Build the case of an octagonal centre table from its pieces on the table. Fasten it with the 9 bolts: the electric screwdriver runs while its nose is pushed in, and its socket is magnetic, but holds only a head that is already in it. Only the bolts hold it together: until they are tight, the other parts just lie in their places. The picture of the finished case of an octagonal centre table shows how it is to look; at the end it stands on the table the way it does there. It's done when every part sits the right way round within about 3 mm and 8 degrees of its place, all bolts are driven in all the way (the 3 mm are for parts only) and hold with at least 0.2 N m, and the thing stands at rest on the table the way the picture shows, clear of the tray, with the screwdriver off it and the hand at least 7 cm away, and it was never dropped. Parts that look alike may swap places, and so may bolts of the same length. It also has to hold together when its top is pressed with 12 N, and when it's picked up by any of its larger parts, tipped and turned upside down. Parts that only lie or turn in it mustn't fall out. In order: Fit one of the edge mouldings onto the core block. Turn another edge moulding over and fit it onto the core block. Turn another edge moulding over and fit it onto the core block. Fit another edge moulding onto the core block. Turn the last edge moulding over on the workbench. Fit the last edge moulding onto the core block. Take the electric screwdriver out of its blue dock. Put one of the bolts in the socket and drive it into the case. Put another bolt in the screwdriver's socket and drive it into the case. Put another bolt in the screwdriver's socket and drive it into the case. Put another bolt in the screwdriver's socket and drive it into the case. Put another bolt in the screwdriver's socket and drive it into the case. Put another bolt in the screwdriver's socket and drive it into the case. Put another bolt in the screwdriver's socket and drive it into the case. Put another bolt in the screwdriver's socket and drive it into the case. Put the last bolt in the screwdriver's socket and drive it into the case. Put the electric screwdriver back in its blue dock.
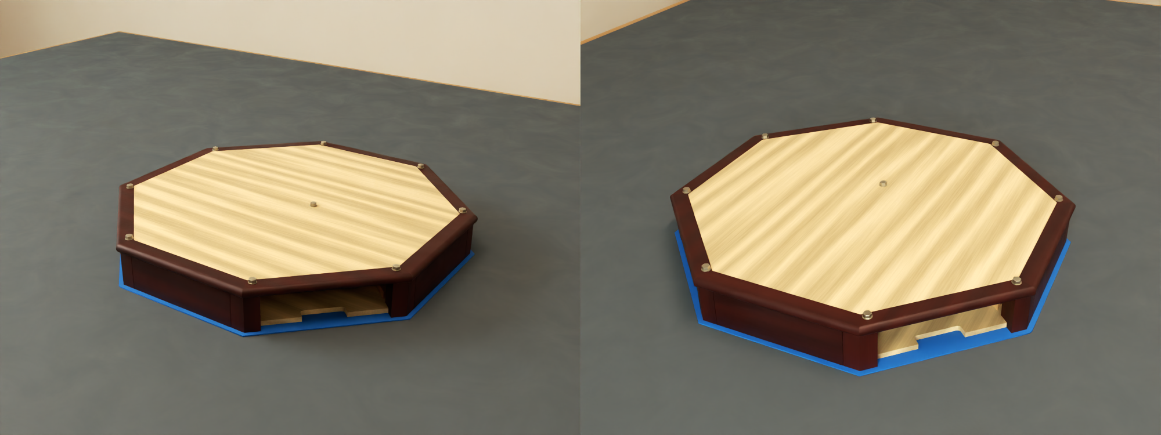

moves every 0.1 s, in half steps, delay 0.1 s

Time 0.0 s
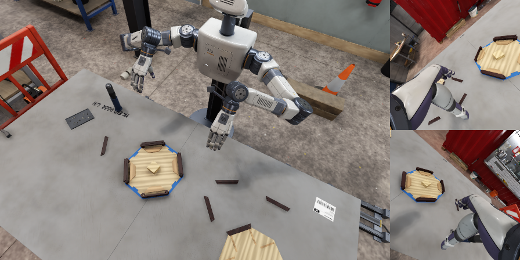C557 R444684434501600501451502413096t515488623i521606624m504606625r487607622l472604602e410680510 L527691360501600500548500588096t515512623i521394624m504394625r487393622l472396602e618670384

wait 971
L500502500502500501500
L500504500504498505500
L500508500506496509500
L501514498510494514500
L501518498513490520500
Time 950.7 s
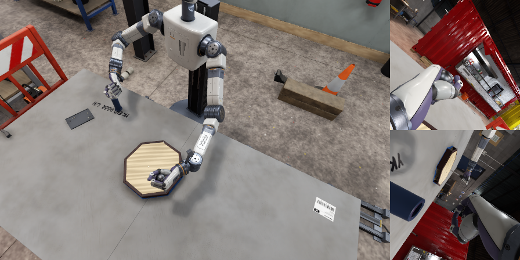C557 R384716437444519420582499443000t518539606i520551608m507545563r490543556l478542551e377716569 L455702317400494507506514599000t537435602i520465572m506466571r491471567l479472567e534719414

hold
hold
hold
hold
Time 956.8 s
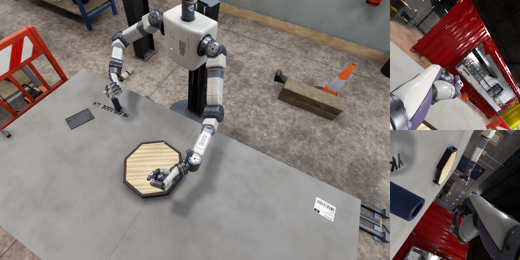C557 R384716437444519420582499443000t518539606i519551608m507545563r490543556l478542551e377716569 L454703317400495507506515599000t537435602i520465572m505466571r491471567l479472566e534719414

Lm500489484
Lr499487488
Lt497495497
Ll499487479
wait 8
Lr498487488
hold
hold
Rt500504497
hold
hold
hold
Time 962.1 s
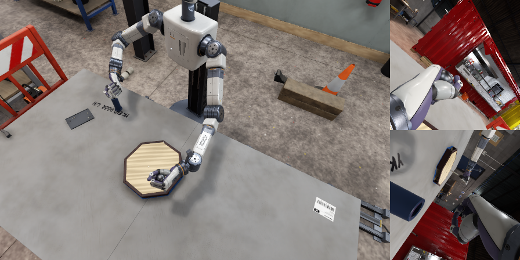C557 R384716437444519420582499443000t518539606i519551608m507545563r490543556l478542551e377716569 L454703317400495507506514599000t536435602i520465572m506466571r491471567l479472567e534719414

hold
Rt500504498
hold
L500498500
Ll498487480
Lt498495497m500489484
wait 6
L502500501t497495497
L501502503l499487479
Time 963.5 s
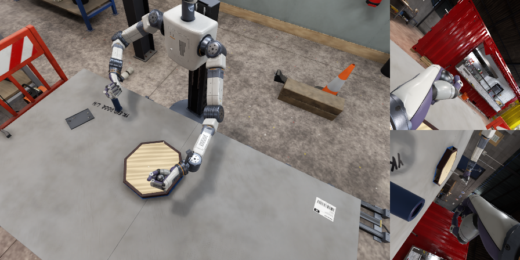C557 R384716437444519420582499443000t518539606i519551608m507545563r490543556l478542551e377716569 L454704317400495507506514599000t537435602i520465572m506466571r491471567l479472567e534719414

L499504504
L499504504
L501504503
L502504501
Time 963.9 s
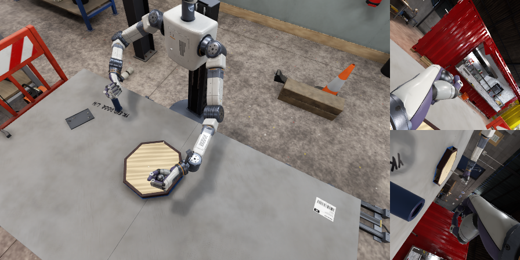C557 R384716437444519420582499443000t518539606i519551608m507545563r490543556l478542551e377716569 L454704317400494507506514599000t536435602i520465572m506466571r491471567l479472567e534720415

hold
L501500498
hold
hold
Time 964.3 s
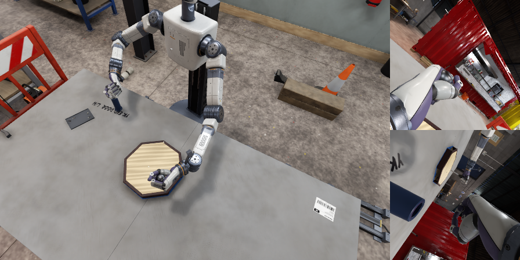C557 R384716437444519420582499443000t518539606i519551608m507545563r490543556l478542551e377716569 L454705317400494507506515599000t536435602i520465572m506466571r491471567l479472567e534720415

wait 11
Lt498496498i503492483
hold
hold
Li502492483
hold
hold
hold
hold
hold
hold
Lt498495497
hold
Lm499489484
hold
Lt497495497
hold
L502502501
L502506501
L502510501
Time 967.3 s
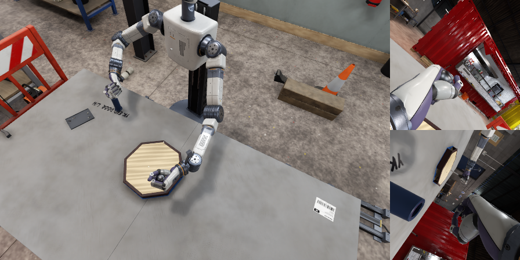C557 R384716437444519420582499443000t518539606i519551608m507545563r490543556l478542551e377716569 L454705317400494507506514599000t537435602i520465572m505466571r491471567l479472567e534720415

L500514500
L501516498
hold
Lm500489484
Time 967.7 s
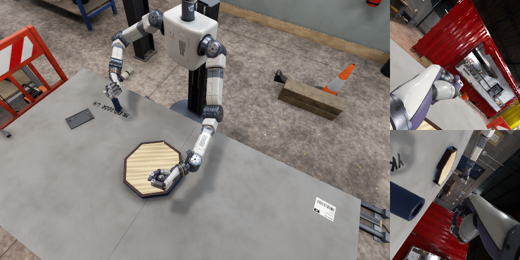C557 R384716437444519420582499443000t518539606i519551608m507545563r490543556l478542551e377716569 L454706318400495507506515599000t537435602i520465572m505466571r491471567l479472567e533720415

L501512498
hold
L501514498
hold
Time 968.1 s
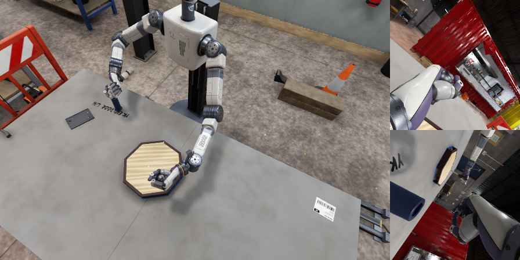C557 R384716437444519420582499443000t518539606i519551608m507545563r490543556l478542551e377716569 L454706318400495507506515599000t537435602i520465572m505466571r491471567l479472567e533720415

hold
Li501492483
hold
hold
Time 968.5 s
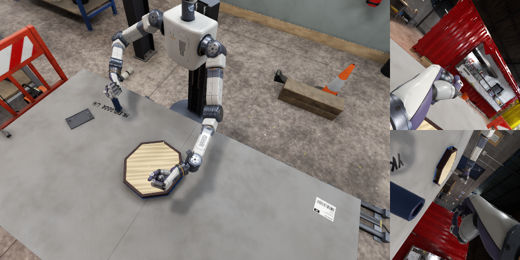C557 R384716437444519419582499443000t518539606i519551608m507545563r490543556l478542551e377716569 L454706318400495507506515599000t537435602i520465572m505466571r491471567l479472567e533720415

Rt499504498
L501514498i502492483
hold
Rt500504498
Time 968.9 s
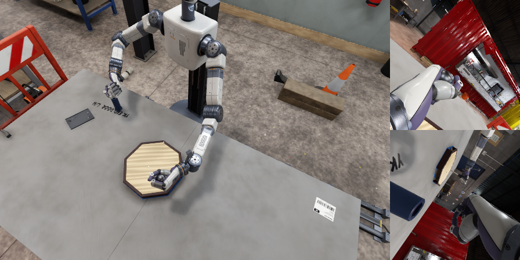C557 R384716437444519419582499443000t517539606i519551608m507545563r490543556l478542551e377716569 L454706318400495507506515599000t536435602i519465572m505466571r491471567l479472567e533720415

hold
hold
L501514498
hold
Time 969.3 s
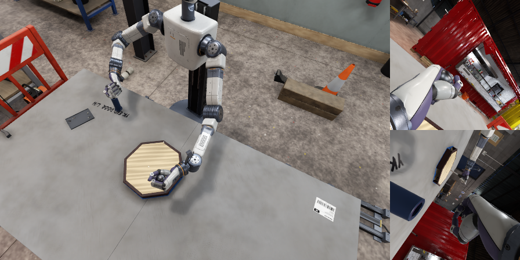C557 R384716437444518419582499443000t517539606i519551608m507545563r490543556l478542551e377716569 L454706318400495507506515599000t536435602i520465572m505466571r491471567l479472567e533720415

hold
L501514498
hold
hold
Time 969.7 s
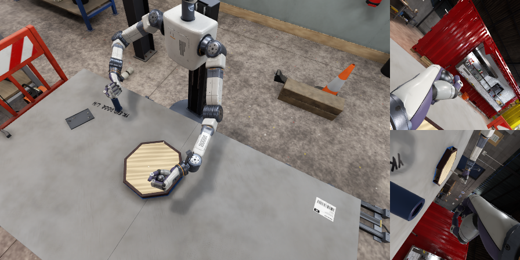C557 R384716437444518419582499443000t517539606i519551608m507545563r490543556l478542551e377716569 L454707318400495507506515599000t536435602i520465572m505466571r491471567l479472567e533720415

Lt497494497
L501514498
Rt501504498
L503514499
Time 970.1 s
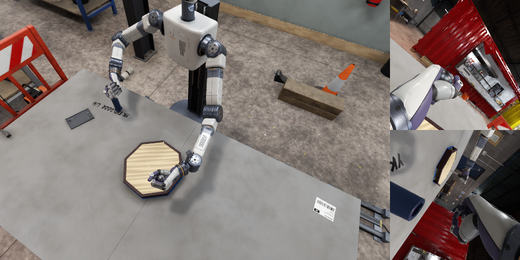C557 R384716437444518419582499443000t517539606i519551608m507545563r490543556l478542551e377716569 L454707318400495507506515599000t536435602i520465572m505466571r491471567l479472567e533720415

hold
hold
Lm500489485
hold
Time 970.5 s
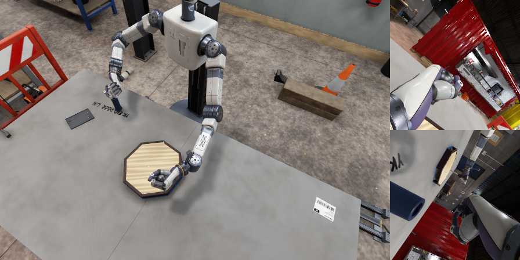C557 R384716437444519420582499443000t517539606i519551608m507545563r490543556l478542551e377716569 L454707318400495507506515599000t536435602i520465572m505466571r491471567l479472567e533721415

L501512498501500498500t498495497
hold
hold
L502512497
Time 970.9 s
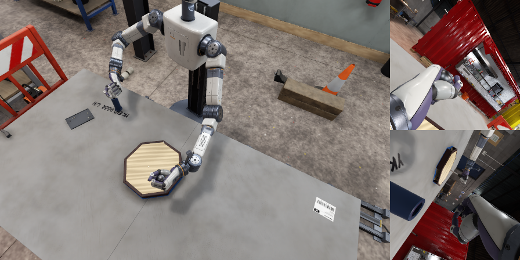C557 R384716437444519419582499443000t517539606i519551608m507545563r490543556l478542551e377716569 L454707318400495507507515599000t536435602i520465572m506466571r491471567l479472567e533721415

hold
hold
hold
hold
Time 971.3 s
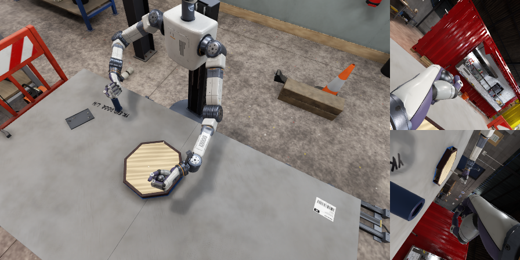C557 R384716437444518419582499443000t517539606i519551608m507545563r490543556l478542551e377716569 L454707318400495507506515599000t536435602i520465572m506466571r491471567l479472567e533721415

hold
hold
hold
Lm500489484
